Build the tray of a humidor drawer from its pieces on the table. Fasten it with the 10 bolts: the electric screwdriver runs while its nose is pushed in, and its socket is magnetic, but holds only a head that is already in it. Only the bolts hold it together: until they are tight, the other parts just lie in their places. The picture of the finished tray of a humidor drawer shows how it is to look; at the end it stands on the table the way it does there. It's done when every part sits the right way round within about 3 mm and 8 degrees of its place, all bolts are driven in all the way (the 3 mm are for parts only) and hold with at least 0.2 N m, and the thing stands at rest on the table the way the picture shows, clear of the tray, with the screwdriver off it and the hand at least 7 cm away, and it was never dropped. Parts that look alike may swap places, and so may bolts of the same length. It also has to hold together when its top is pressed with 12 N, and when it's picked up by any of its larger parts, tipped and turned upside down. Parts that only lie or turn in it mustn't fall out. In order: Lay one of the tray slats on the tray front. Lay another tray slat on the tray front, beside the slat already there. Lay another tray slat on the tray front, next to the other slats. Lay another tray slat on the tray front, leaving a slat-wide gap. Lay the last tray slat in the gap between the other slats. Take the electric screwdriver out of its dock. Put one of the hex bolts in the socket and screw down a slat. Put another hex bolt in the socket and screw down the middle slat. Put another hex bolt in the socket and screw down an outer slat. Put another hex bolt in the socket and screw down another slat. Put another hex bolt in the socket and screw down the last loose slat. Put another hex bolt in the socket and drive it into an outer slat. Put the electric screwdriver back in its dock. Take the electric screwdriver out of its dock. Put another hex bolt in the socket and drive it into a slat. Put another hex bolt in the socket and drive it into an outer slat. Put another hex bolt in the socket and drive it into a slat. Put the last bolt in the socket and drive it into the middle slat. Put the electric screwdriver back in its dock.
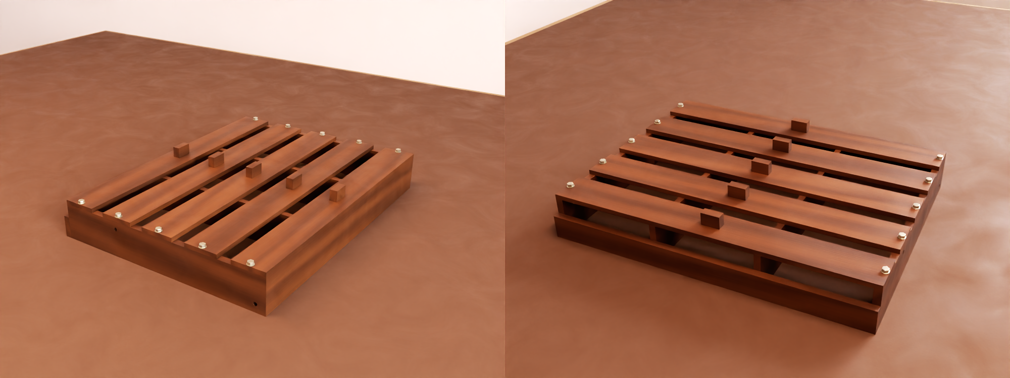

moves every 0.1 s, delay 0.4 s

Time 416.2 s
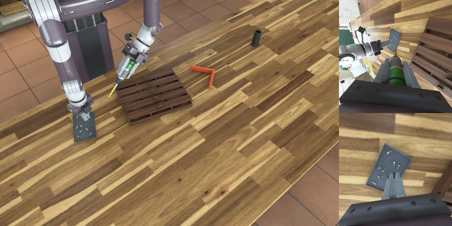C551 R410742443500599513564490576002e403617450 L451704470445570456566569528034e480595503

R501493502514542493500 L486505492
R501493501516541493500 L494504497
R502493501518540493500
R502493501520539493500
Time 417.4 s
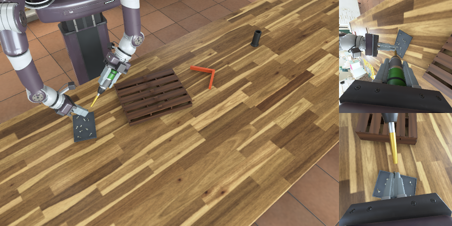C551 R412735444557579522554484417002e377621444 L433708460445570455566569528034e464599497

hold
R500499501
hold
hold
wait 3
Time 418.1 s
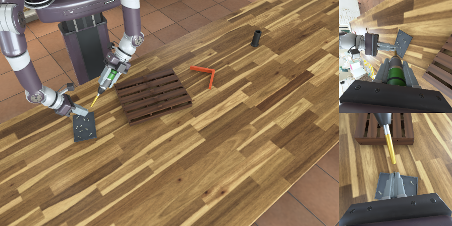C551 R412734444559578522550486414002e376621444 L433708460445570455566569528034e464599497

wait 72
L500499501
L499500501
L496501500
L494502499
L494503498
L494503499
L496502499
L497502500
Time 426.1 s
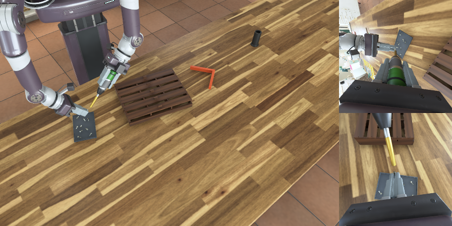C551 R412734444559578522550486414002e376621444 L432709459445570455566569528034e463600496

L498501500
L498501500
L497502499
R501498502 L497502499
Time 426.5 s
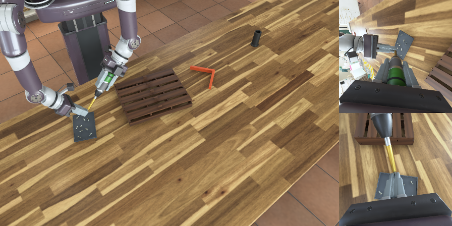C551 R412734444559578522550486414002e376621444 L430711458445570455566569528034e461601495

L498502500
L498502500
L499502500
hold
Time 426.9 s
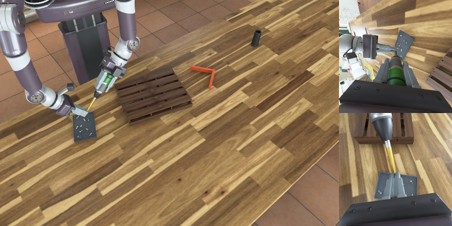C551 R411735443558578522550486414002e376621444 L429712458445571455567569528034e460603495

L500500500
L501498501
L501497502
hold
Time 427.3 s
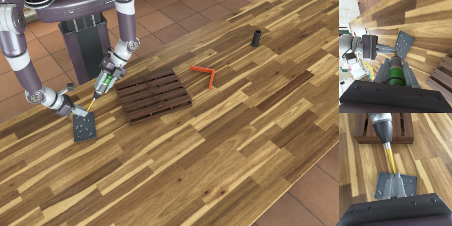C551 R411735443558578521550486414001e376621444 L429712457444570455566570527034e460603495

L500498502
hold
hold
hold
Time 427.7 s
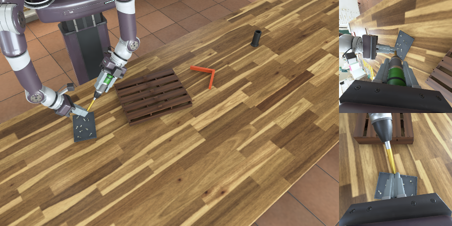C551 R412734443559578522550486414001e376621444 L429712458445571456566569528034e460603495

hold
hold
hold
hold
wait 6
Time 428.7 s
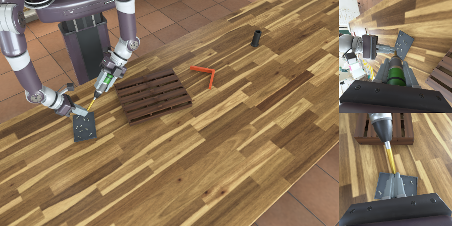C551 R412734444559578522550486414001e376621444 L429712458445571456567569528034e460603495

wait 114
R501499502500500500514
R501499502500500500508
hold
hold
R499498501 L501498501
R498497500 L502497502
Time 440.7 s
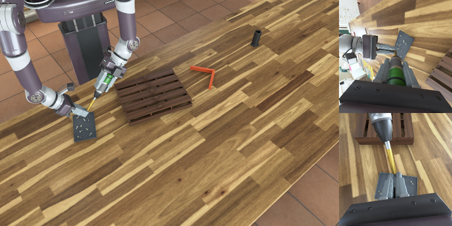C551 R412734444559578522550486414015e376621444 L429712458445571456567569528034e460603495

R498496500 L506495504500500500500
R502495501500500501500 L513492507501500499500
R512495505 L520490508504501498500
R528497512500500502500 L529490508507501497500
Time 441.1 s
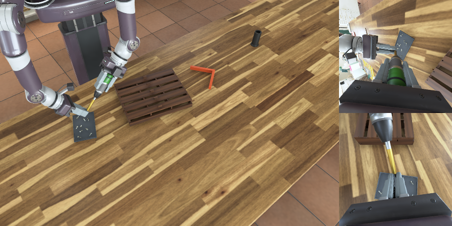C551 R411734444559578522550486414008e376621444 L429712458445570455566570527034e460603495

R539499517501500503500 L535491507508501496500
R542500518501500503500 L538493506509501495500
R543500518501500503500 L538494506510501495500
R543501519501500503500 L537495505511501495500
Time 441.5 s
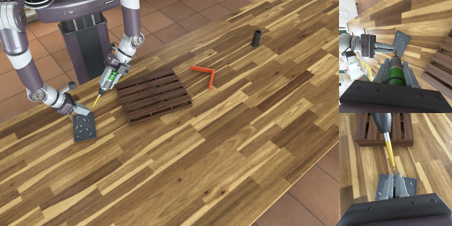C551 R415733445558578522550487414008e378619444 L435709460446574459568567530034e464599496

R544502520501500503500 L538495505511501494500
R544501518501500502500 L538495504510502494500
R545501517501501502500 L539496505510502494500
R544501516501501503500 L540497507510501494500
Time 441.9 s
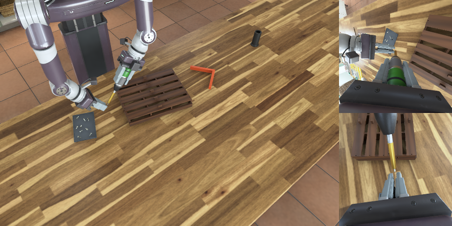C551 R433733452553581524551492414008e395618448 L452706463450582472573557538033e473593499

R544501515501500503500 L540498508510501494500
R544500516501500502500 L540499509510501494500
R541500516501500502500 L538499510508500493500
R534504513 L535497511505500492500
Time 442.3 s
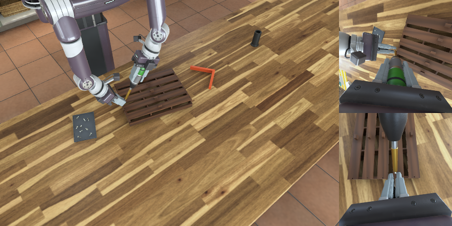C551 R452735460550583525551495414008e412619457 L468705465456589487578545544033e480591500

R524509508501500501500 L533496512503500491500
R512511503 L532495514501500490500
R503511501 L532496515500499490500
R499508500 L532497516500499490500
